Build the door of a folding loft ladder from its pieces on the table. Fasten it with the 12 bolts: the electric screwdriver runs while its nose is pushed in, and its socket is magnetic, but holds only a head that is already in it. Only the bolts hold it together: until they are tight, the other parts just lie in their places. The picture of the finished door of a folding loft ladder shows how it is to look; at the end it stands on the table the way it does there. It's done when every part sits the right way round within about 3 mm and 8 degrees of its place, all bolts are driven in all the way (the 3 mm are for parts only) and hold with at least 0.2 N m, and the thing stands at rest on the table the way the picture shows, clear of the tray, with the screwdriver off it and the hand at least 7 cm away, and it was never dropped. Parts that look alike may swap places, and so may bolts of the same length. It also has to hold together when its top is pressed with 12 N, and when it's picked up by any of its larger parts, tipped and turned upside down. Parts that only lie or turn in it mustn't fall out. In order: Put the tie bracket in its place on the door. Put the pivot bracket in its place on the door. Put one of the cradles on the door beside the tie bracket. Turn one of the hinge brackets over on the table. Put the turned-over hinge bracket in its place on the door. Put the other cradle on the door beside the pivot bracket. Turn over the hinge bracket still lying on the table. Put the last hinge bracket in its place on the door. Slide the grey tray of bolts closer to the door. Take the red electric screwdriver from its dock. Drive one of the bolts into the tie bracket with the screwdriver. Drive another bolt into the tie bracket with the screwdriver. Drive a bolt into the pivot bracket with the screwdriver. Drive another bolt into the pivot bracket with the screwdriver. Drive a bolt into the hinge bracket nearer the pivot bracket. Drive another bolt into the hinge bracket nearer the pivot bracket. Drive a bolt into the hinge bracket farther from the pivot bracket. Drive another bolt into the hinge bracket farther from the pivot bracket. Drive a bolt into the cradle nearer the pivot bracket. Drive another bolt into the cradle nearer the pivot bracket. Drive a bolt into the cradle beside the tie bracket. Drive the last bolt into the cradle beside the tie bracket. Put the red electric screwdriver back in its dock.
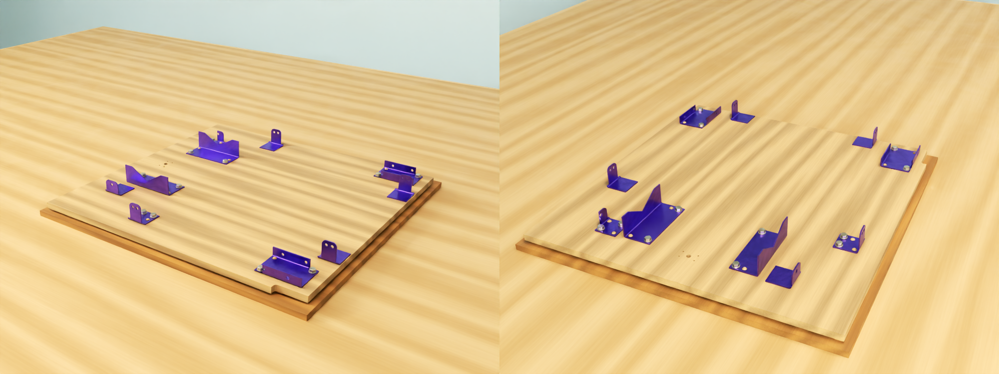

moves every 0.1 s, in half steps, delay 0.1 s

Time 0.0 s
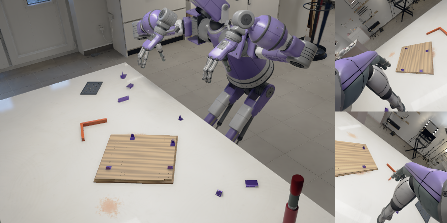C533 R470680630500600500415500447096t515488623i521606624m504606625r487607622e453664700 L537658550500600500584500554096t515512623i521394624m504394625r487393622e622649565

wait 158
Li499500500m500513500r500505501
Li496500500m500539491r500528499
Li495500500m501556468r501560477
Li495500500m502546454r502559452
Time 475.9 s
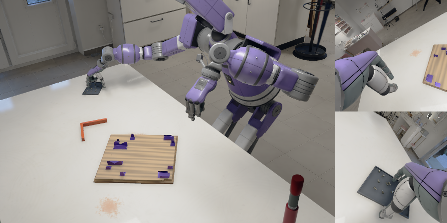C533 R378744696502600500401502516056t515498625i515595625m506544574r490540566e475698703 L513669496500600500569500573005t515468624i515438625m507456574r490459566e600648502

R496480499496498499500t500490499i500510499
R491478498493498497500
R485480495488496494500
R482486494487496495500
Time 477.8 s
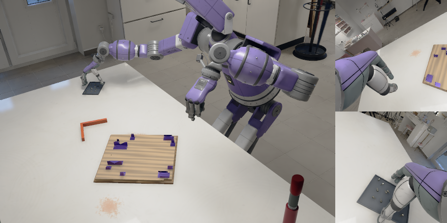C533 R374739695506599488401508511096t515488623i521604625m504599625r487600623e469693699 L513669496500600500569500573005t515468624i515438625m507456574r490459566e600648502

hold
R498502500
R498506500
R500510500
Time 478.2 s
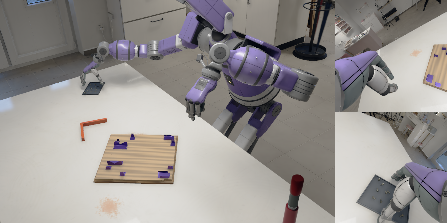C533 R374739695506599488401507511096t515488623i521604625m504606626r487606622e469693699 L513669496500600500569500573005t515468624i515438625m507456574r490459566e600648502

R500516502
R500520502500502500500
R500522500
R498518500
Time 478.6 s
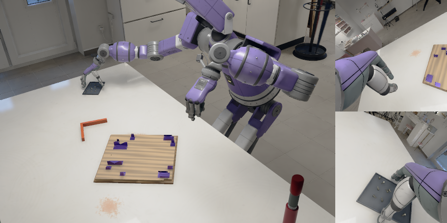C533 R374742695506599488401508512096t515488623i521604625m504606626r487606622e469694698 L513669496500600500569500573005t515468624i515438625m507456574r490459566e600648502

R498514500
R498508500
hold
hold
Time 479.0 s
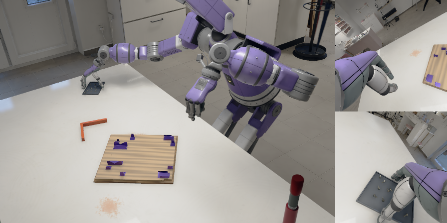C533 R374744695505599489401507512096t515488623i521604625m504606625r487606622e469695697 L513669496500600500569500573005t515468624i515438625m507456574r490459566e600648502

hold
hold
Rm499502500
R502506500
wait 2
R502508500
hold
Rm499502499
hold
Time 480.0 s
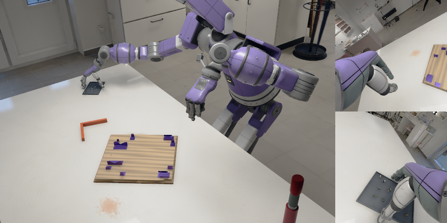C533 R374744695505599489401506512096t515488623i521604625m504606625r487606622e470695697 L513669496500600500569500573005t515468624i515438625m507456574r490459566e600648502

hold
Rm499502500
Rm499502501
hold
hold
hold
hold
hold
hold
Rm500503500
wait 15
Rm499504500
hold
hold
hold
hold
hold
Rm499503500
hold
hold
hold
hold
hold
Rm500502500
hold
hold
hold
Ri500499500m499501500
R500510500t500501500m499500500r500496500
Rt500509502i500496501m500497500
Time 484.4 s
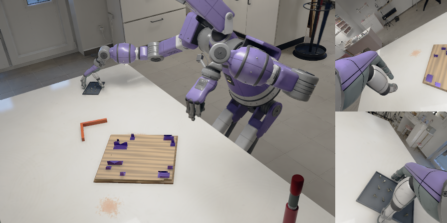C533 R374744695505599489401506512096t515488623i521603625m504607625r487606622e470695697 L513669496499600500569500573005t515468624i515438625m507456574r490459566e600648502

R504512499t500522504i500490502m500492501r500494500
R508512498t500501500i501503499m500496500r500499500
R512512499i501505498r500501500
R516514498t500489497i501506498m500496500
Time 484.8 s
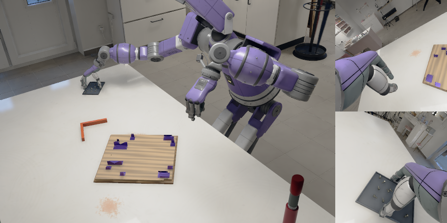C533 R373745695504599489401505512085t515501626i521598626m504604625r487601622e470696697 L513669496500600500569500573005t515468624i515438625m507456574r490459566e600648502

R516512496t500494499
R518512496t500498500i500502499m499493502
R522512497t500501501m499493502
R526512496i500499500m499491502r500497501
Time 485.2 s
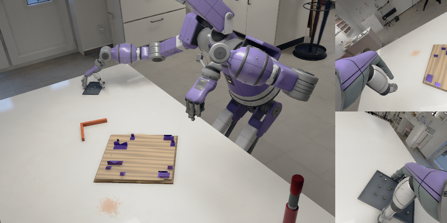C533 R375745695504599489401505512096t515490624i521605624m504606624r487606621e472697699 L513669496500600500569500573005t515468624i515438625m507456574r490459566e600648502

R530512495i500498500r500495501
R532512495i500496500m500488502
R532512495m500487502r501493501
R530514495i500496500m500486502r501493501
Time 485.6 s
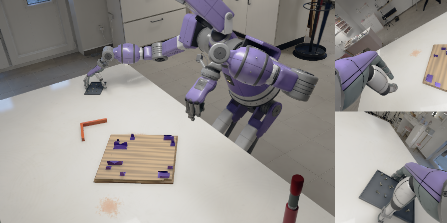C533 R379745694503599489401504512096t515492624i521606624m503607624r487607621e476698703 L513669496500600500569500573005t515468624i515438625m507456574r490459566e600648502

R524514497500500492500i500497500r501493502
Ri500501499m500488501r500495501
Ri500502498
Ri500503498m501488501
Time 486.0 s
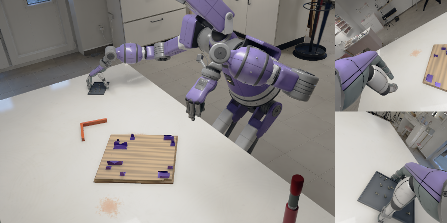C533 R382745694504599489401505512096t515492624i521602625m504603625r488602622e478699705 L513669496500600500569500573005t515468624i515438625m507456574r490459566e600648502

Ri500504498
Ri500504498r500497501e499516486
Ri500505497
Ri500505497r499497501
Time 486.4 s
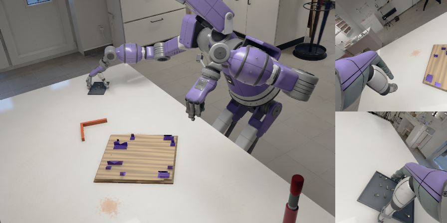C533 R382745694504599490401505512096t515492624i521603625m504603625r488602621e478700704 L513669496500600500569500573005t515468624i515438625m507456574r490459566e600648502

Ri500506497
Ri500502499
Ri500499500m500488502r499497501
hold
hold
Ri501500500
hold
hold
Ri500501500r499498501
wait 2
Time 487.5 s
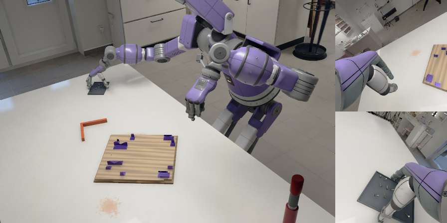C533 R382745694504599490401505512096t515492624i521602625m504602625r487602622e478701703 L513669496500600500569500573005t515468624i515438625m507456574r490459566e600648502

Rm500488501
Ri500499500
Rr500498500
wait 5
Ri499499501
Rr500498500
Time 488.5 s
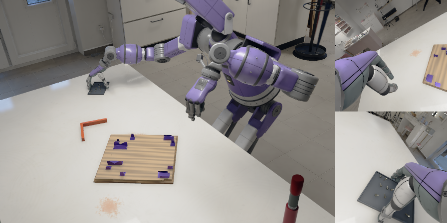C533 R382745694504599490401505512096t515492624i521603625m504603625r487603622e478701704 L513669496500600500569500573005t515468624i515438625m507456574r490459566e600648502

hold
Ri500499500m500488500
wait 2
Rm500488501
Ri501500500
hold
Rr500499501
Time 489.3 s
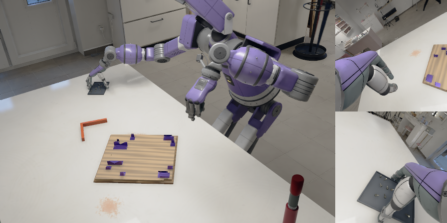C533 R382745694504599489401505512095t515492624i521602625m504602625r487603622e478701703 L513669496500600500569500573005t515468624i515438625m507456574r490459566e600648502

hold
R510514498i500500499
Rm499488502
Ri500500499
Ri500501499
Ri500502499
Ri501503498
R514514499i501504498m500488501
R518514498i501505497
R522514497i501505497
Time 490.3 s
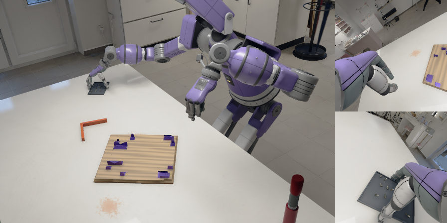C533 R382745694504599489401505512096t515492624i521602625m504603625r487603622e478701704 L513669496500600500569500573005t515468624i515438625m507456574r490459566e600648502

R526514496i501505497r501497500
R532512495i500505497
R537512493m500485502
R541512492i500504498m500484502r500495501
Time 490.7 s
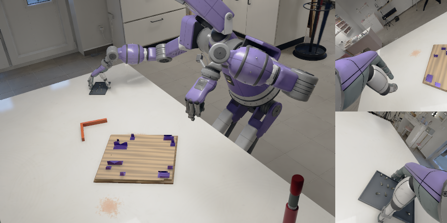C533 R385745693504599490401505512096t515492624i522605624m504605625r488605621e481702706 L513669496500600500569500573005t515468624i515438625m507456574r490459566e600648502

R545512492i500502499m500483501
R543512492i500498501
R546512494i500498501
R548512493i500499500
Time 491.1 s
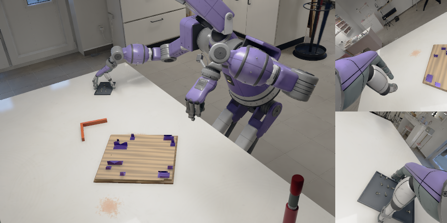C533 R392745692504599490401505512096t515492624i521604625m504602625r488602621e488703710 L513669496500600500569500573005t515468624i515438625m507456574r490459566e600648502

R547510491i500499500
R549510491
R550510493
R548510493r499499501
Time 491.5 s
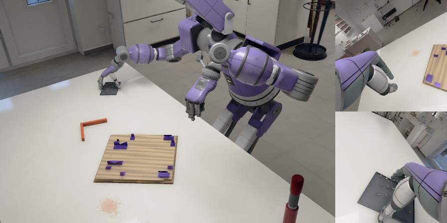C533 R400745691504599490401505512095t515492624i521602625m504601625r488602622e494705713 L513669496500600500569500573005t515468624i515438625m507456574r490459566e600648502

R547510491
R545510492m500488501
R546510494r500499500
R544510494
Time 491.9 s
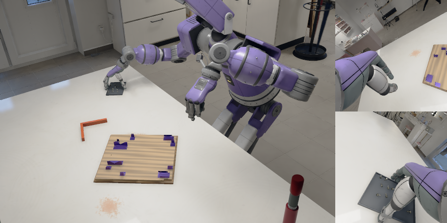C533 R409745689504599490401505512095t515492624i521602625m504601625r487602622e502708714 L513669496500600500569500573005t515468624i515438625m507456574r490459566e600648502

R541510492m501489501
R537510493r500499500
R536510494
R532510495
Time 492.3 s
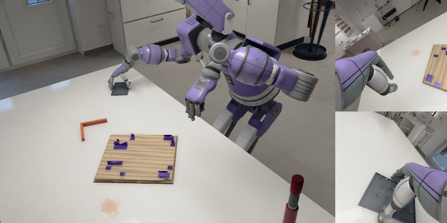C533 R416745688504599490401505512095t515492624i521602625m504601625r487603622e508709715 L513669496500600500569500573005t515468624i515438625m507456574r490459566e600648502

R530510495m500489501r500499500
R524510497m500490501
R520510497
R516510498
